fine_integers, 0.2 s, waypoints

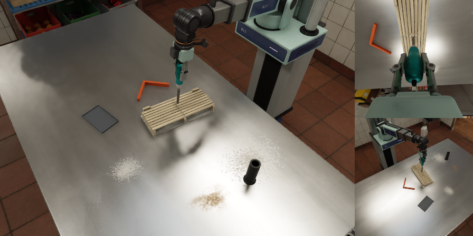R 675 97 237, 8 -3 -100, 11 99 -2, 34. Base. Camera 1203 821 987, -38 -54 -75, -82 58 0
67480,9707,23680,1745,30516,-370,3380,0,0,0

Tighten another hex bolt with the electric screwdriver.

68075,9161,24078,1768,30729,-183,2407,6,59,1
